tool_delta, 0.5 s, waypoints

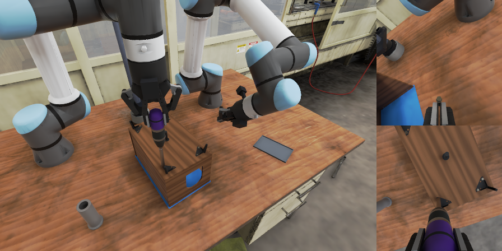R -84 279 375, 1 100 0, 99 0 17, 34. L 127 453 591, -47 70 54, 87 46 15, 2. Camera 1394, -1 64 77, 100 2 0

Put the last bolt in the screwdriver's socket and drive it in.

R500500504500500500490 L498460505516507462498
